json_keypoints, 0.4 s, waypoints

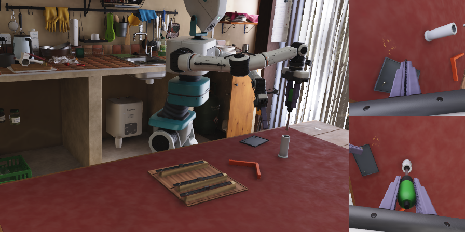R 577 -146 266, 0 0 -100, 68 -74 0, 30. L 467 34 83, 28 -57 -77, 9 -78 62, 2. Base. Camera 569 -1943 702, -28 91 -29, 95 31 5
{"right": {"points": [576.9, -146.1, 385.5, 560.2, -127.2, 265.6, 594.2, -164.3, 265.5]}, "left": {"points": [433.8, 102.9, 175.3, 468.1, 25.6, 89.4, 466.1, 42.6, 76.1]}, "base": [0.0, 0.0, 0.000]}

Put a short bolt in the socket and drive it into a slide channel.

{"right": {"points": [571.9, -133.3, 389.0, 558.2, -118.4, 269.0, 586.1, -147.4, 268.9]}, "left": {"points": [434.3, 120.7, 168.7, 470.6, 34.0, 93.4, 474.5, 49.0, 80.7]}, "base": [0.2, -0.4, 0.000]}
